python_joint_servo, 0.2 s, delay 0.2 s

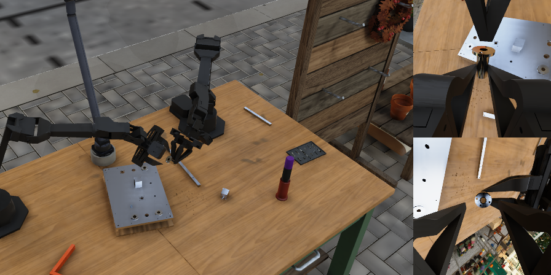R joints 60 22 73 12 45 49, 329 65 971, 19 64 -74, -17 77 62, 48. L joints 44 -2 113 35 37 106, 334 110 936, 18 -65 -74, -97 0 -24, 15. Camera 1455 -764 2194, -58 52 -63, 63 77 7
right.servo_j([1.054, 0.378, 1.268, 0.217, 0.785, 0.853])
right.gripper.move(0.048)
left.servo_j([0.762, -0.042, 1.968, 0.618, 0.642, 1.846])
left.gripper.move(0.015)

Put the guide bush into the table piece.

right.servo_j([1.066, 0.430, 1.237, 0.218, 0.763, 0.851])
left.gripper.move(0.005)
